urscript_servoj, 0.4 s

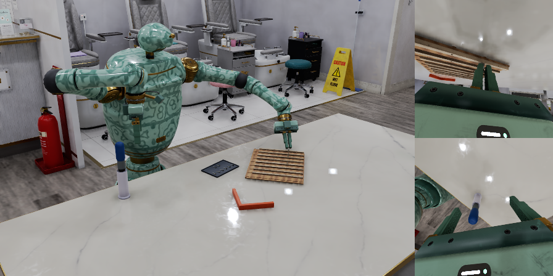R joints 148 64 -122 106 -108 116 -51, 465 -361 281, 0 0 -100, 76 -65 0, 110. L joints 70 65 -74 74 126 -48 138, 617 406 37, 50 -44 -75, 70 72 5, 6. Torso joints 238. Base. Camera 1573 -1184 816, -63 68 -38, 73 68 0
servoj([2.5794, 1.1156, -2.1368, 1.8448, -1.8863, 2.0172, -0.8984]) # right
rq_move(0) # right
servoj([1.2263, 1.1269, -1.2909, 1.2914, 2.1931, -0.8423, 2.4048]) # left
rq_move(241) # left
set_torso([0.238])
set_base([0.000, 0.000, 0.0000])

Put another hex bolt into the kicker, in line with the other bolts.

servoj([2.5800, 1.1151, -2.1370, 1.8470, -1.8886, 2.0164, -0.8971]) # right
servoj([1.2209, 1.1235, -1.2898, 1.2870, 2.1937, -0.8383, 2.3977]) # left
rq_move(254) # left
